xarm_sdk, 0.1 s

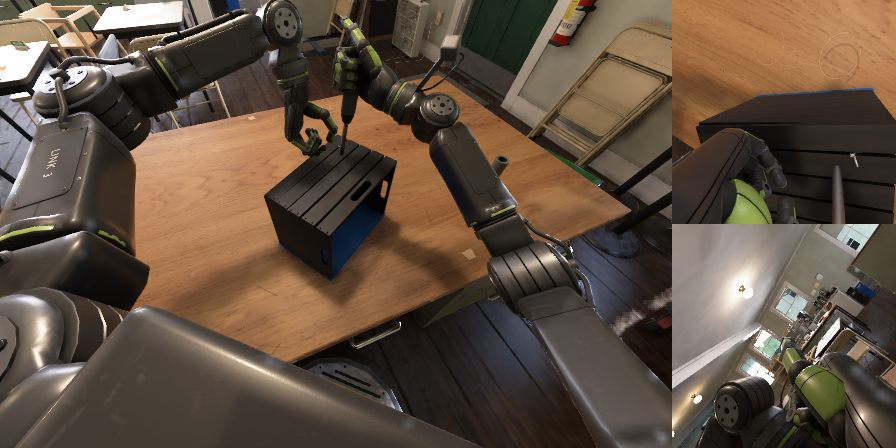R 541 219 408, -45 88 18, 90 43 12, 0, tips 55 100 78, 22 33 63, 5 31 59, -11 29 57, -29 44 72. L 517 196 249, 6 -79 -60, 39 -54 75, 2, tips 17 -35 106, 18 -60 108, 6 -44 74, -10 -40 66, -21 -39 59. Base. Camera 92 27 590, 56 20 -81, 35 -94 0
right.set_servo_cartesian([540.7, 219.3, 407.7, 32.2, -77.5, -95.9])
right.set_gripper_position(0)
right.move_thumb(54.5, 100.0, 78.1)
right.move_index(22.2, 33.1, 63.3)
right.move_middle(5.0, 30.7, 59.0)
right.move_ring(-11.1, 29.1, 57.1)
right.move_little(-28.9, 44.1, 72.4)
left.set_servo_cartesian([517.1, 196.4, 249.1, 129.0, 16.3, 16.8])
left.set_gripper_position(19)
left.move_thumb(17.5, -34.6, 106.2)
left.move_index(18.3, -59.7, 108.1)
left.move_middle(6.4, -43.6, 74.3)
left.move_ring(-9.6, -40.3, 66.0)
left.move_little(-21.0, -39.1, 59.3)
base.move(0.0, 0.0, 0.0)

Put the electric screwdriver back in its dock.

right.set_servo_cartesian([540.7, 218.9, 403.9, 28.8, -77.5, -92.5])
right.set_gripper_position(1)
right.move_thumb(55.2, 99.2, 78.3)
right.move_index(21.6, 34.8, 61.4)
right.move_middle(5.5, 33.6, 57.9)
right.move_ring(-11.3, 30.3, 54.1)
right.move_little(-29.0, 44.0, 70.5)
left.set_servo_cartesian([517.2, 196.3, 249.1, 129.0, 16.3, 16.8])
left.set_gripper_position(15)
left.move_thumb(17.6, -34.7, 106.9)
left.move_index(18.4, -58.8, 108.2)
left.move_middle(5.8, -43.8, 73.9)
left.move_ring(-10.4, -39.9, 65.6)
left.move_little(-20.8, -39.1, 59.3)
base.move(0.0, 0.1, 0.0)
